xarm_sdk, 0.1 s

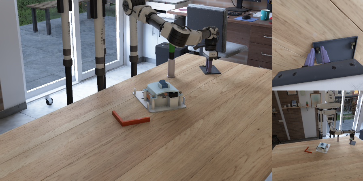R 572 288 28, 0 0 -100, -74 68 0, 20. Base. Camera 1583 -1710 779, -57 73 -37, 79 61 0
arm.set_servo_cartesian([571.7, 288.5, 28.0, -180.0, -0.2, -132.5])
arm.set_gripper_position(158)
base.move(0.0, 0.0, 0.0)

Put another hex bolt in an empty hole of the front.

arm.set_servo_cartesian([571.5, 288.5, 22.6, -180.0, -0.1, -132.5])
base.move(0.0, -0.2, 0.0)
